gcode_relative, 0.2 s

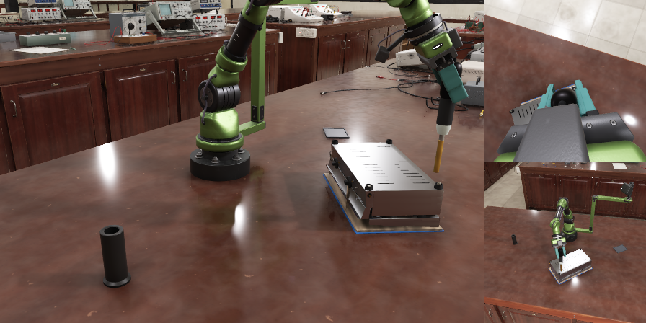R 571 43 292, 45 27 -85, 50 -86 0, 39. Camera 789 -906 479, -58 74 -35, 79 62 0

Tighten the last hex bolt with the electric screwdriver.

G91 G1 X2.1 Y-2.3 Z-0.9 A0.0 B0.0 C0.0 S29.2
